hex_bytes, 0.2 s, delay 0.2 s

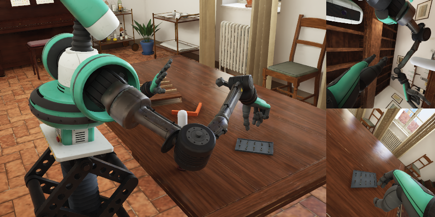R 304 553 1044, 0 100 1, 76 -1 65, 36, tips 14 21 124, 23 72 126, 6 72 126, -10 40 66, -21 39 59. L 39 435 1150, 92 5 -39, 16 85 50, 49, tips 69 -87 86, 35 -146 93, 5 -157 98, -23 -148 93, -50 -124 82. Base. Camera 706, -2 41 91, 100 4 0

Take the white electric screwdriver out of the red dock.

800800800800800800A0D80080080080080080080080080080080080080080080090D83689389B9C41EA7D7800800800800800800800800800800800800800800800800800800
